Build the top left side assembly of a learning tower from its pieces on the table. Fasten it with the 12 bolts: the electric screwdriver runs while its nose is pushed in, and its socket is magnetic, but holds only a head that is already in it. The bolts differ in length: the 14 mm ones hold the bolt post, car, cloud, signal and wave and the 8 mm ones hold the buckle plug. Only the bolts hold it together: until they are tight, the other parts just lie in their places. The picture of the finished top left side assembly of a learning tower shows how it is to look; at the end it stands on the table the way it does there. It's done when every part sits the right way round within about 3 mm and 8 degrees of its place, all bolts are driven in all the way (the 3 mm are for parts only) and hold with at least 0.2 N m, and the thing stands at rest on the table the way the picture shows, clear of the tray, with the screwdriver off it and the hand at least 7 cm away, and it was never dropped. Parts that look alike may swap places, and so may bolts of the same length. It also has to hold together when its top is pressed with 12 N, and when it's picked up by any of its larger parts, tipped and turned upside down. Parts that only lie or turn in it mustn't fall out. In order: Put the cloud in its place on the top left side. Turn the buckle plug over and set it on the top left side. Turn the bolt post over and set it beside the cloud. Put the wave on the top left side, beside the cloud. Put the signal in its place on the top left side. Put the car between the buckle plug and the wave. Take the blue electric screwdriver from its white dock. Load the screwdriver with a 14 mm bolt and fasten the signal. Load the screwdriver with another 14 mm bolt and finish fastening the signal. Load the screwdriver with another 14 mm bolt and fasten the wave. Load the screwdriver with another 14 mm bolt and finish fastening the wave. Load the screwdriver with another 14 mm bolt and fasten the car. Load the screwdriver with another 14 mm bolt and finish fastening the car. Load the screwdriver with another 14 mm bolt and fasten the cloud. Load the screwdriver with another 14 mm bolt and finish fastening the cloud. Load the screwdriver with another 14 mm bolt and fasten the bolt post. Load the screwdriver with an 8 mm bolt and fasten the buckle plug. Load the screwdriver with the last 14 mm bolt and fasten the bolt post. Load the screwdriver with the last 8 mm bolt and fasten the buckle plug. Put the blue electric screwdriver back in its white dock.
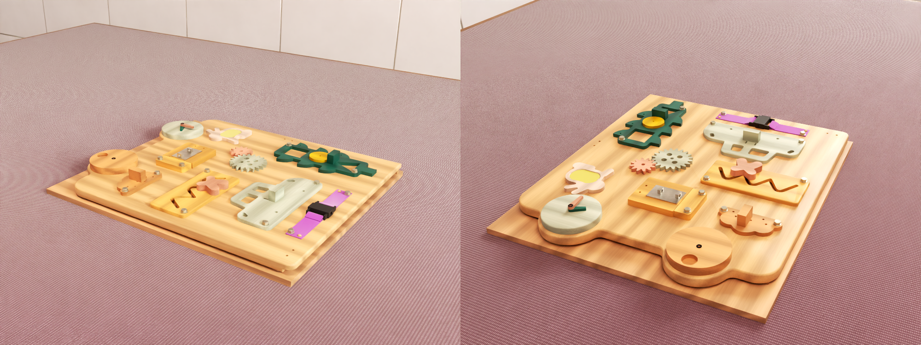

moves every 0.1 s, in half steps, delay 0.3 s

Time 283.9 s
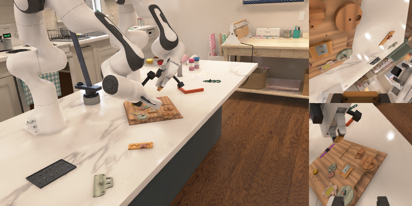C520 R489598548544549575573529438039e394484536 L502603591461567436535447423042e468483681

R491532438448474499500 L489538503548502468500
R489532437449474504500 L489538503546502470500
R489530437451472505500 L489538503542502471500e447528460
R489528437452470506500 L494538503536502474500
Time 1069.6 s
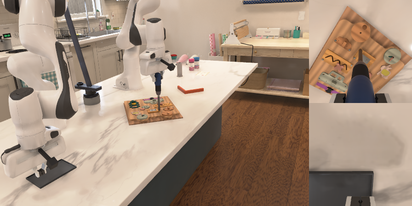C520 R397627451500600500438500421002e392489524 L499590588501600499432500426034e486483693

hold
hold
hold
hold
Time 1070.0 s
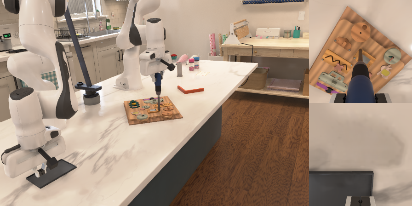C520 R397627451500600500438500421002e392489524 L499590588501600499432500426034e486483693

L500506500
L500502500e507502501
L500496500
L501490501
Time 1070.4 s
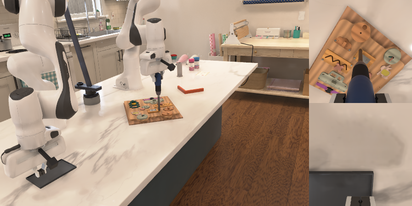C520 R397627451500600500438500421002e392489524 L500590588500600499432500426034e486483693

L501482501
L500468500
L500460500
L500458500
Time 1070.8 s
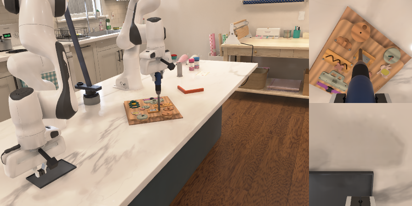C520 R397627451500600500438500421002e392489524 L499589588501600499432500426034e486483694

L500466500
L499476499
L500488500
L500494500
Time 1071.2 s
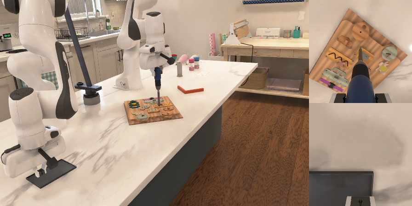C520 R397627451500600500438500421002e392489524 L500582589501600498432500426034e481480696

hold
hold
hold
hold
